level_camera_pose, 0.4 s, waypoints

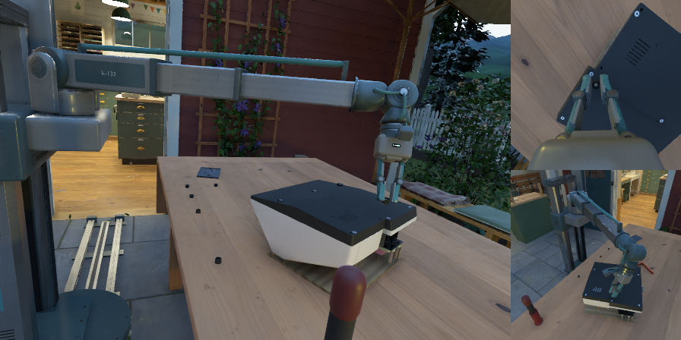R 320 205 639, -7 92 -37, -98 0 19, 15. Base. Camera 1163, 3 26 96, 100 -10 0
R580551410493592463402500519015 B500500500

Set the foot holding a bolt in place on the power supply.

R582554411494593463402501517010
